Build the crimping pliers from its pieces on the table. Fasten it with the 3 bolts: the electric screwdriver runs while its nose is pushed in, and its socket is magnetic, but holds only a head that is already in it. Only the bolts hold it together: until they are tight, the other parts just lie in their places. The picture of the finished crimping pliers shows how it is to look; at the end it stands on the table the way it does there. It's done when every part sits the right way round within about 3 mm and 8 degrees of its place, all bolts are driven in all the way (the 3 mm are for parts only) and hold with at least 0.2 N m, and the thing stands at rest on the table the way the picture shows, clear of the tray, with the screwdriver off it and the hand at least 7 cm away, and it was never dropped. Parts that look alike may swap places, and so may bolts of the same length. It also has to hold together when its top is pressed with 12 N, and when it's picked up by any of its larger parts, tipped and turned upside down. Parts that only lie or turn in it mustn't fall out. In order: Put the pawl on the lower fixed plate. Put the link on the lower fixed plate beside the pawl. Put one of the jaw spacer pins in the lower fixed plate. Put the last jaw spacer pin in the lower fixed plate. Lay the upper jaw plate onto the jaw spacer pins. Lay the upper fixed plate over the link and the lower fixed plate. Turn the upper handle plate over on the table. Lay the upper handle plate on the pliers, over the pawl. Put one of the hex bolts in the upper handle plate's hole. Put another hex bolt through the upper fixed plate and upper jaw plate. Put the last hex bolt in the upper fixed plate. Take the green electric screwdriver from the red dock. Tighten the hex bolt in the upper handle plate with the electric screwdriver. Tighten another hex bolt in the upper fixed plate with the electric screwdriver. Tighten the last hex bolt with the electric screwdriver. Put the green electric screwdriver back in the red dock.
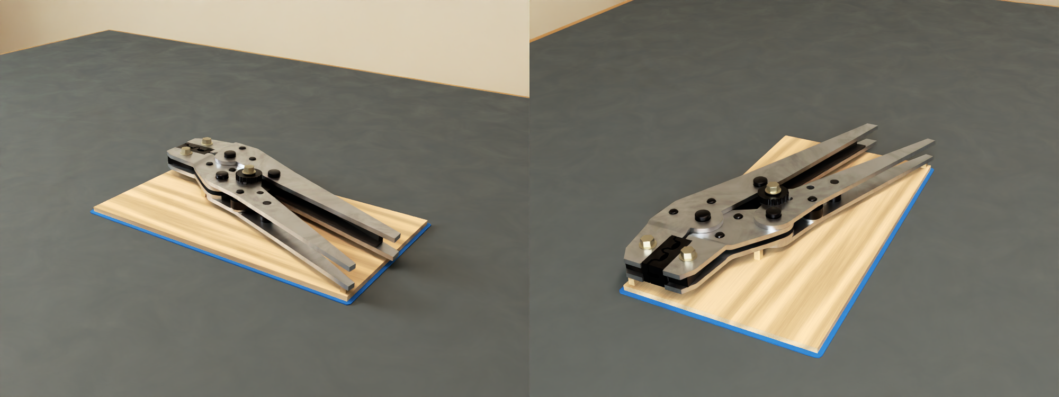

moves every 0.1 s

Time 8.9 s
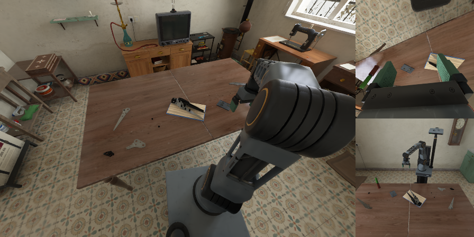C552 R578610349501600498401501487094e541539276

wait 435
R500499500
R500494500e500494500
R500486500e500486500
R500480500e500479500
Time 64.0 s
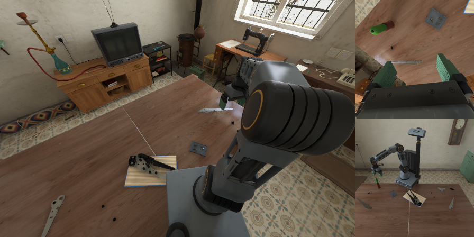C552 R566609354501600498403501475094e540539274

R515500495500505500500 B518501541
R517500494500505500500 B513501529
R518500493500505500500 B508501515
R520500492500505500500
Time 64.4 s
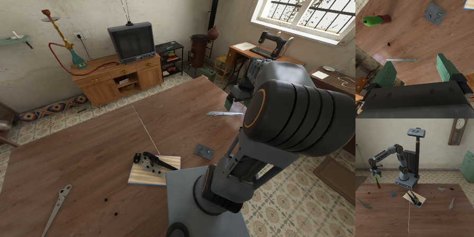C552 R573609351501600498402500482094e541539275

R519500493500505500500
R514499494500504500500
R507500497
R503500499500501499500
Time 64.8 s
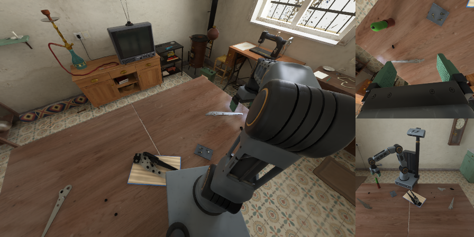C552 R578609349501600498401500486094e541539276

hold
R499500500
hold
hold
hold
B500500500
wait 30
R500500500500500500460
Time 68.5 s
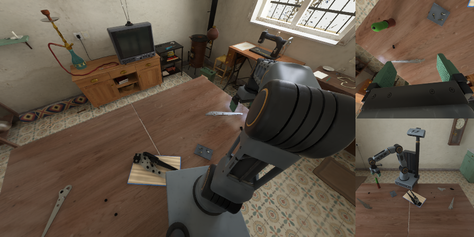C552 R578609349501600498401501487094e541539275

R502502503500500500460
R504506507500500500460
R509512513
R514516518500500500460
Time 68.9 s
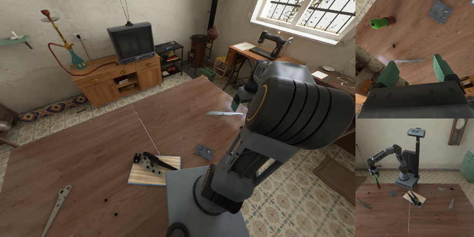C552 R581613353501600498401501487076e543539279

R520523522500499500460
R525528526500499500460
R529531529500499500467
R531532531
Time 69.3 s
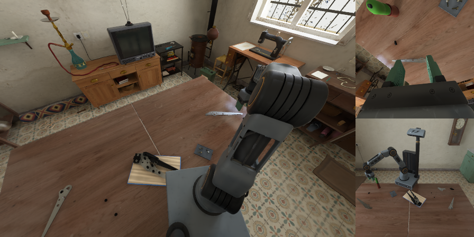C552 R591624364501600497401500485047e551545292

R530535530
R528537528501499499500
R528539525
R529541522501499500500
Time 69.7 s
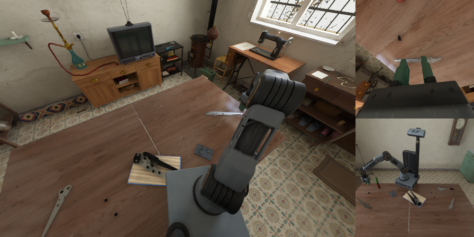C552 R603640375501600498401501484030e561555307

R530543518501499500500
R530544514
R528544509500498499500
R526545505
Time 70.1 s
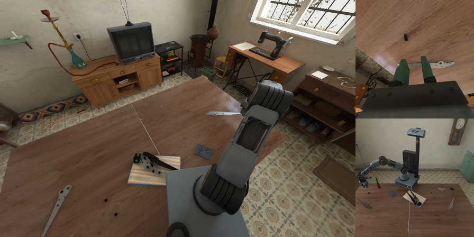C552 R615658380501600497402500482030e571569316

R522546502
R518545501501499500500
R513542500
R508538499
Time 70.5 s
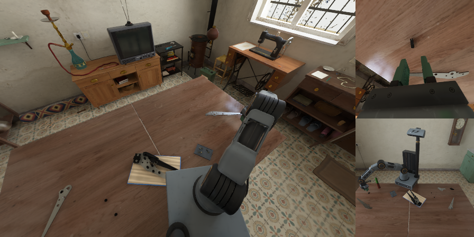C552 R621675380500600498402500481030e578583321

R504530499
R502522500
R501515501
R501510500
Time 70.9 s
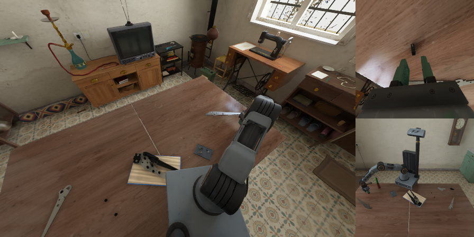C552 R622685380500600498402500481030e580589323

R501505500
R500502500
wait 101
R500500500500500500494
R500501498
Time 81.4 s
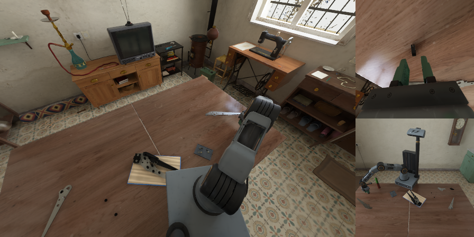C552 R622686380501600498402500481030e580590323

R501502496500501500500
R501504494500502500504
R502506492500503500500
R501509492500503500500
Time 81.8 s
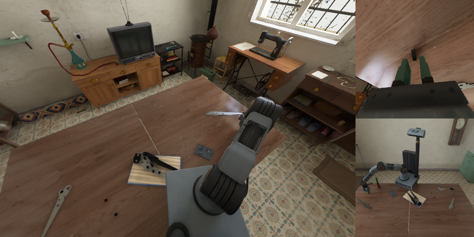C552 R623688377500600498401500484024e581590323

R501510494500503500500
R500511496
R501510498
R500507499
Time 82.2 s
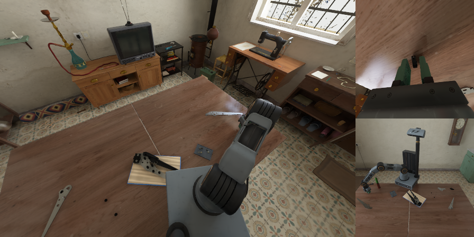C552 R623693376500600498401500486024e582591323

R500504500500500499495
hold
hold
hold
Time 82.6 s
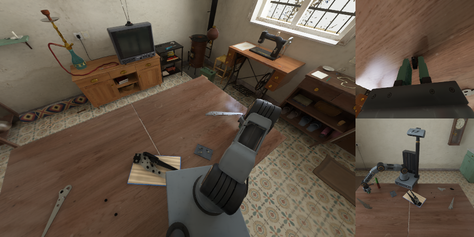C552 R623693376501600498401501486019e582592323

R500500500500500500495
hold
R500500500500500500496
hold
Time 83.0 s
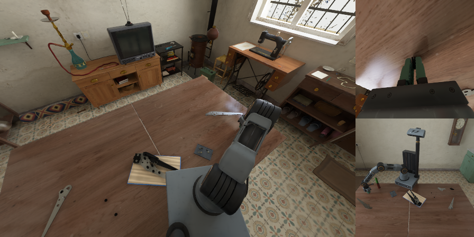C552 R623693376501600498401501486009e582592323

R500500500500500500497
hold
hold
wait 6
R500500500500500497500
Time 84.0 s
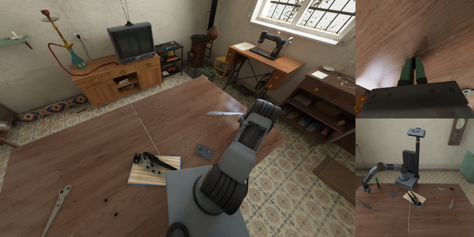C552 R623693376501600498401501486009e582592323

R500499500501500492500
R499499500502500485500
R498499500502500479500
R497499500503500477500
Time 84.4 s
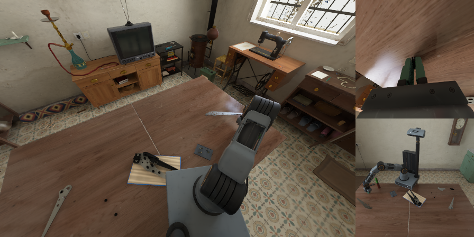C552 R623693376521598500403520486009e578587324

R497500500503500478500
R497500500503500478500
R497500500503500478500
R497499500503500479500
